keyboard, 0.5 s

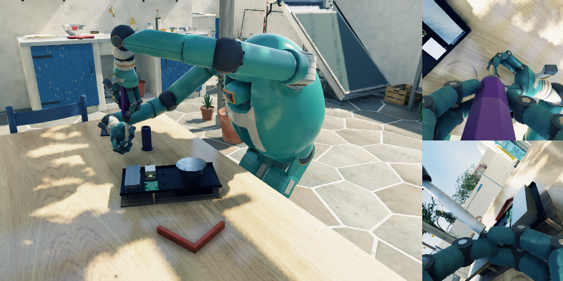R -283 481 1086, 51 0 -86, -51 81 -30, 0, tips 0 -5 129, 12 4 130, -12 3 130. L -273 338 1051, -12 96 25, -82 -24 53, 23, tips 0 20 145, 12 -20 146, -12 -20 146. Base. Camera 590, 1 39 92, 100 -1 0

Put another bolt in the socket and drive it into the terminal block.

R> r1 L> f1 w1 x15
